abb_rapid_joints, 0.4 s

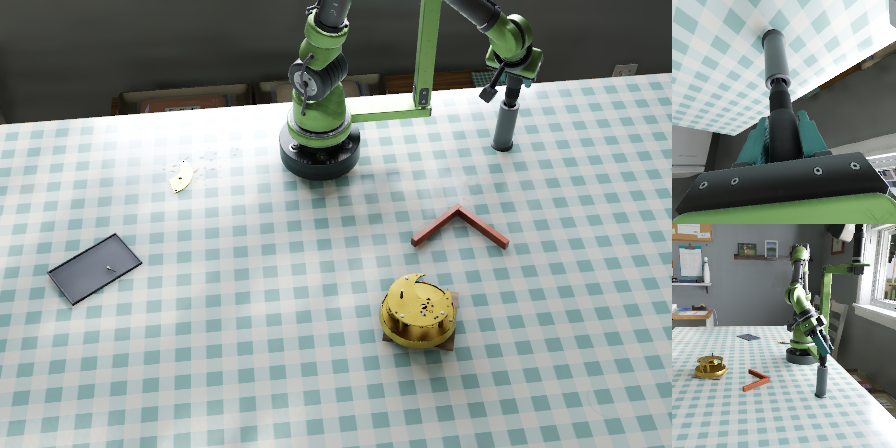R joints -49 10 23 117 24 60 -116, 12 394 938, -48 32 -82, -55 -83 0, 39. Camera 1229 -98 1974, -64 7 -76, 11 99 0
MoveAbsJ [-49.4,10.1,22.8,116.9,23.7,59.8,-115.9], vmax, fine, tool0;
g_MoveTo 39.2;

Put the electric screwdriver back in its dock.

MoveAbsJ [-49.4,11.3,23.0,117.9,24.9,57.5,-116.6], vmax, fine, tool0;
g_MoveTo 29.1;
